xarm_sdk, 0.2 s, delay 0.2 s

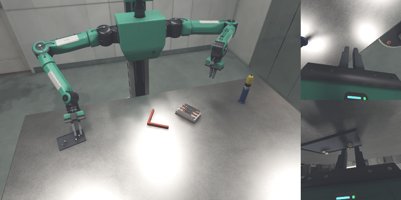R 604 -497 31, 73 6 -68, -7 100 0, 20. L 435 400 154, 0 0 -100, -81 -58 0, 11. Base. Camera 1457 -287 943, -74 19 -65, 25 97 -1
right.set_servo_cartesian([604.2, -496.6, 31.3, 179.6, 46.9, -176.1])
right.set_gripper_position(153)
left.set_servo_cartesian([434.5, 399.7, 154.1, 179.8, 0.0, -54.6])
left.set_gripper_position(83)
base.move(0.0, 0.0, 0.0)

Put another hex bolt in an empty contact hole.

right.set_servo_cartesian([605.5, -497.0, 19.8, 179.6, 46.8, -176.0])
right.set_gripper_position(151)
left.set_servo_cartesian([434.3, 400.0, 153.1, 179.7, 0.0, -54.6])
